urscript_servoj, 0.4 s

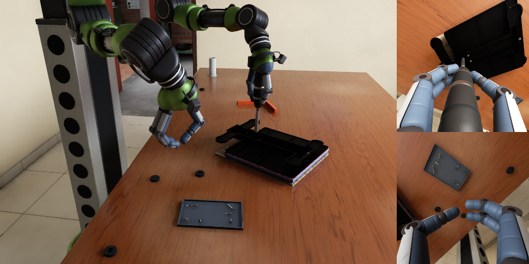R joints 41 -8 104 38 -94 93, 372 -392 172, -2 -5 -100, -65 -76 5, 9, tips 0 -14 130, 12 13 131, -12 13 131. L joints -27 8 85 21 -59 146, 510 -30 169, 0 2 -100, 57 -82 -2, 20, tips 0 20 145, 12 -16 146, -12 -18 146. Torso joints 798. Base. Camera 600 -1011 511, -25 87 -42, 96 27 -2
servoj([0.7114, -0.1409, 1.8095, 0.6546, -1.6425, 1.6145]) # right
rq_move(236) # right
set_thumb([0.000, -0.014, 0.130]) # right
set_index([0.012, 0.013, 0.131]) # right
set_middle([-0.012, 0.013, 0.131]) # right
servoj([-0.4650, 0.1429, 1.4810, 0.3584, -1.0261, 2.5430]) # left
rq_move(214) # left
set_thumb([0.000, 0.020, 0.145]) # left
set_index([0.012, -0.016, 0.146]) # left
set_middle([-0.012, -0.018, 0.146]) # left
set_torso([0.798])
set_base([0.000, 0.000, 0.0000])

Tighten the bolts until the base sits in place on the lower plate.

set_thumb([0.000, -0.013, 0.130]) # right
set_index([0.012, 0.012, 0.131]) # right
set_middle([-0.012, 0.012, 0.131]) # right
servoj([-0.4760, 0.1965, 1.4058, 0.3563, -1.0019, 2.5462]) # left
rq_move(245) # left
set_thumb([0.000, -0.012, 0.127]) # left
set_index([0.012, 0.006, 0.136]) # left
set_middle([-0.012, 0.009, 0.133]) # left
set_base([0.000, 0.000, -0.0001])
